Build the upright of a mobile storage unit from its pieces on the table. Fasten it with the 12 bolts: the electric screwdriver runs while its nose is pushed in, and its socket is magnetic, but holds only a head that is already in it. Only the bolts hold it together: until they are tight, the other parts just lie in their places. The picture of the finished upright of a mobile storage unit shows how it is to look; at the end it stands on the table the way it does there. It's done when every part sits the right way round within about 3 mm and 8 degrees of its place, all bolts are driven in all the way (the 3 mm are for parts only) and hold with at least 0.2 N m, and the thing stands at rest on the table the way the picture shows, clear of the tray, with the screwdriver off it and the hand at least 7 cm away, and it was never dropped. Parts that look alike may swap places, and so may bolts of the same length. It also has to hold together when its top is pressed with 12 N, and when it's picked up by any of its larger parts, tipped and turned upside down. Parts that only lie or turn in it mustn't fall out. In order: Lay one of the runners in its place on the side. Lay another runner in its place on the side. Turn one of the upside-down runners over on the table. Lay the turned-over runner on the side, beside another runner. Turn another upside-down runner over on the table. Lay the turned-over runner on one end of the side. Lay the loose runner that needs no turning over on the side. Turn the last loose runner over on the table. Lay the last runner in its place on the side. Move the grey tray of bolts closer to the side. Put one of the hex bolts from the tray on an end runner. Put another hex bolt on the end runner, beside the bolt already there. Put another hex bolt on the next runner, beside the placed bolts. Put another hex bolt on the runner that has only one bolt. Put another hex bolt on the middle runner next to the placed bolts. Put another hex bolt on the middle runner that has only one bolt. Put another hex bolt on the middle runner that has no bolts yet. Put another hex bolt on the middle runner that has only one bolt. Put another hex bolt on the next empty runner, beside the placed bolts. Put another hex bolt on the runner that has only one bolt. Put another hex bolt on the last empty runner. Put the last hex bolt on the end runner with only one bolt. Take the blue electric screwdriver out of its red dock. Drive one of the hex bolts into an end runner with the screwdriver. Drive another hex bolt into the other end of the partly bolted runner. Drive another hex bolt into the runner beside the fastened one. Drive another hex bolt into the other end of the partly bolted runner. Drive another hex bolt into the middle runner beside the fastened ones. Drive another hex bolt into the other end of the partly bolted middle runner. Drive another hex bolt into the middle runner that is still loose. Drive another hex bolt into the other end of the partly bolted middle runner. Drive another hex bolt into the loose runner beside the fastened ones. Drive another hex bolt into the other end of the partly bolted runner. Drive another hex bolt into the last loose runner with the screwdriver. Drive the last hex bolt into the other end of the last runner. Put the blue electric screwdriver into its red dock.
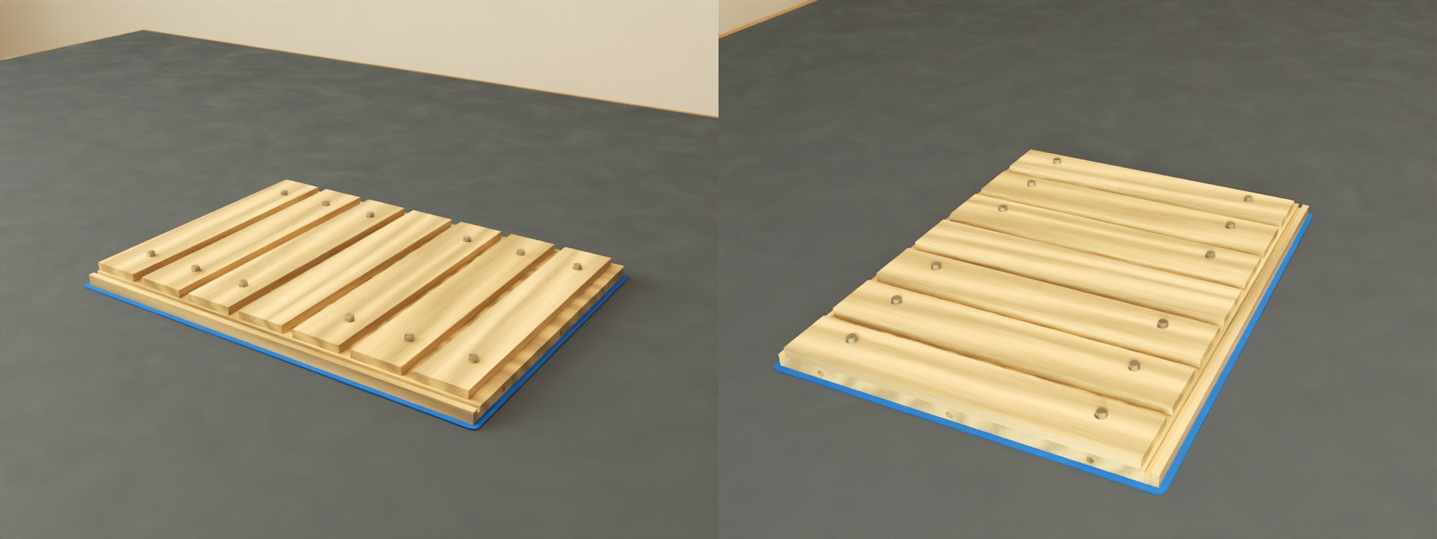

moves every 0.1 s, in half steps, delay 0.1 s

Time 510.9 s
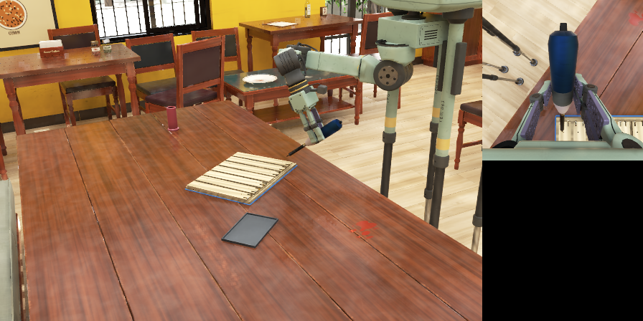C523 R553634623547584471448499415037e550602725

R442460532471500453500
R442468532471500455500
R449484528477500460500
R460496521483500469500
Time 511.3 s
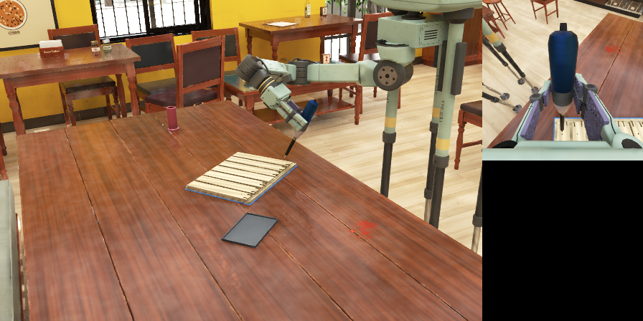C523 R542628629568559457447499415037e551613727

R478504511490500482500
R491504504496500491500
hold
R500500500
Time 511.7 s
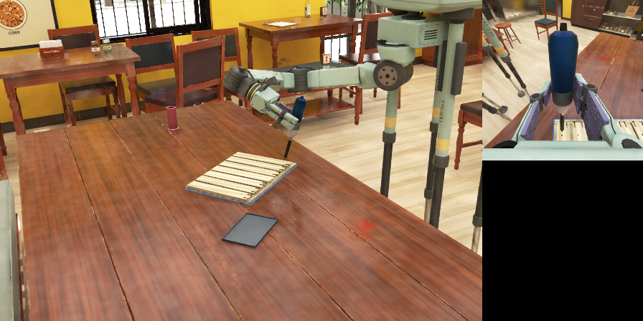C523 R537629631575546453447499415037e552621725

R500500500500500500500
hold
hold
hold
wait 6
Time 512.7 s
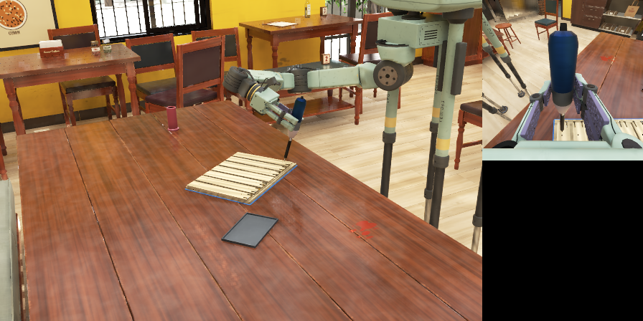C523 R537629631575546453447499415037e551621725

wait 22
R497500505
R494502508498498498500
R493504506
R495504503
